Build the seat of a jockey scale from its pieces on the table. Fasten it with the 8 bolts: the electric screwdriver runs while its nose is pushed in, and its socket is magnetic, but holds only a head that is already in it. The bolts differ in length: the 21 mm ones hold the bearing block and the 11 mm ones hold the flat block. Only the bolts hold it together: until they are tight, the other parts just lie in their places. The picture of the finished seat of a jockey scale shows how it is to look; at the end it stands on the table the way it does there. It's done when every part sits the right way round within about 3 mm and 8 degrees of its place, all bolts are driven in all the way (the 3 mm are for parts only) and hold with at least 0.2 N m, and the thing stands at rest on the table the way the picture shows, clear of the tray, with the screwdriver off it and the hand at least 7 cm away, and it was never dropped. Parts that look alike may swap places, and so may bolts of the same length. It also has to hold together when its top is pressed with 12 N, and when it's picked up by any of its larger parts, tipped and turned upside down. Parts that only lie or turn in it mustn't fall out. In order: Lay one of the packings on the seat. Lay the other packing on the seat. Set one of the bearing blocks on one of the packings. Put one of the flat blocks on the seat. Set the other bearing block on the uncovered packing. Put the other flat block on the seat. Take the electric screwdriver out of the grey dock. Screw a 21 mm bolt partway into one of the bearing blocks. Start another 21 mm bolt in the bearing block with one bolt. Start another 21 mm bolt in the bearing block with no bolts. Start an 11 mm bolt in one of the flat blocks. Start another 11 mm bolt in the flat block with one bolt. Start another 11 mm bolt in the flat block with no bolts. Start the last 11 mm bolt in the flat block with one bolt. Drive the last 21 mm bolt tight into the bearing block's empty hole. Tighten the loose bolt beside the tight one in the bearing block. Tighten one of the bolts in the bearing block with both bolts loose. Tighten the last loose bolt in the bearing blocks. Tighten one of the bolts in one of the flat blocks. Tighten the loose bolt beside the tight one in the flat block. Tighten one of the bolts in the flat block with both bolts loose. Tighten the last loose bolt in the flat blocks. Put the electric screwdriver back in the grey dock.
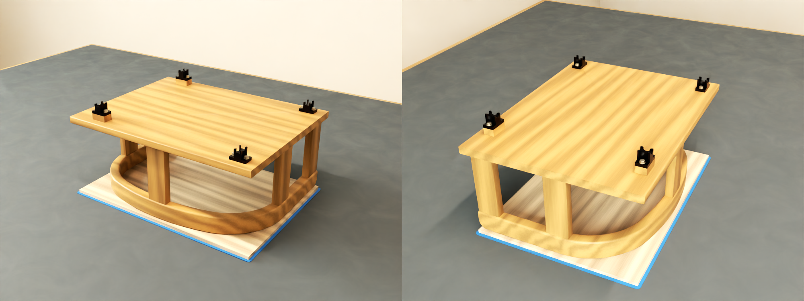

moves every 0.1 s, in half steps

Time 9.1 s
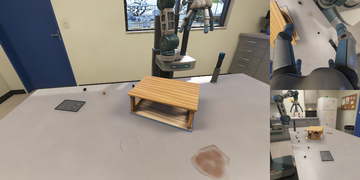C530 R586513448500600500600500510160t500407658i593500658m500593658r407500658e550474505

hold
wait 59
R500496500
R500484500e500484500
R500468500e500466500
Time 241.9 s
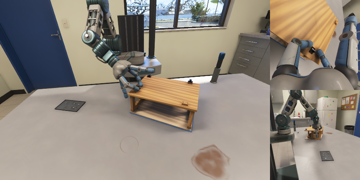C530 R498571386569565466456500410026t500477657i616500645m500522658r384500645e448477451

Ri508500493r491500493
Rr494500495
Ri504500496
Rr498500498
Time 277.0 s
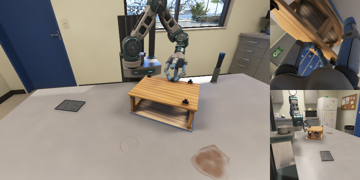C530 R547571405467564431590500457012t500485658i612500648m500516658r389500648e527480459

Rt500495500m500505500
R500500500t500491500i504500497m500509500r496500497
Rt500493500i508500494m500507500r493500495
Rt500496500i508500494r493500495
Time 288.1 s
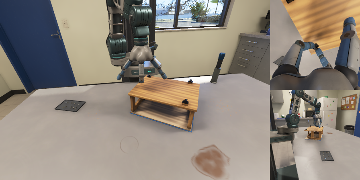C530 R500560385501600500489500401011t500486657i612500648m500516657r388500648e472470446

R426520464501558502500
R446522475499540502500
R470518488498522501500
R489512497
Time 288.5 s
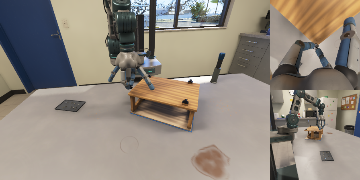C530 R487565379500600500457500410011t500486657i612500648m500516657r388500648e470471443

R498506501500502500500
hold
hold
hold
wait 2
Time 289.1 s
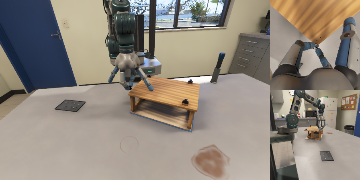C530 R487566379500600500456500410011t500486657i612500648m500516657r388500648e470472443

hold
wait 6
Rm500495497
hold
hold
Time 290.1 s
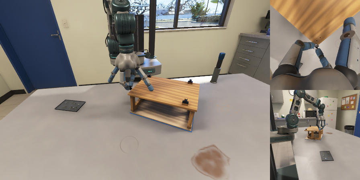C530 R487566379500600500456500410011t500486658i612500648m500516657r388500648e470472443

hold
R506500498m500496498
R512504497
R516506498
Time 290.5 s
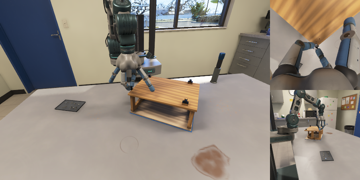C530 R489566379500600500456500410011t500486658i612500648m500516657r388500648e470472442

R518508497498500501500
R520506497
R519506495
R514510496
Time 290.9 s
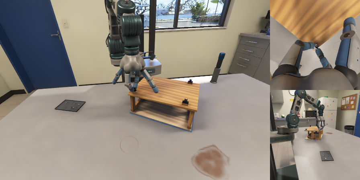C530 R493568378500600500456500410011t500486658i612500648m500516657r388500648e472472440

R506514500
R501512502
R500510500
R500508500
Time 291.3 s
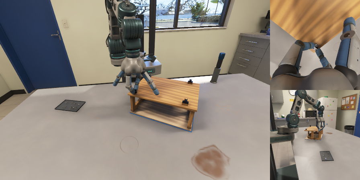C530 R493570378500600500456500410011t500486658i612500648m500516657r388500648e473473439

R500504500
hold
hold
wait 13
R499496498
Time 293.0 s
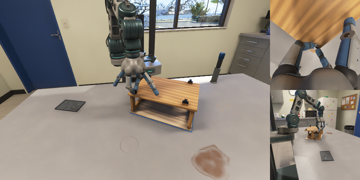C530 R493571378500600499456500410011t500486657i612500648m500516657r388500648e473473439

R499494498
hold
R500498500
R498498501
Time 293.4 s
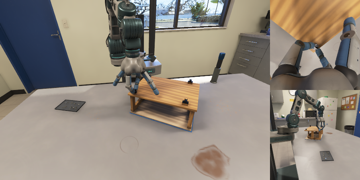C530 R493570378500600500456500410011t500486657i612500648m500516657r388500648e473473439

R498498499500502500500
hold
R500502500
R500504500
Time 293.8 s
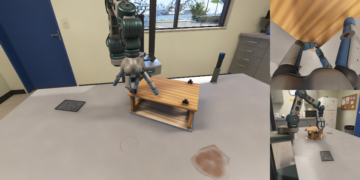C530 R493570377500600500455500411011t500486657i612500648m500516657r388500648e473473439

R500504500
R500504500
R500504500
hold
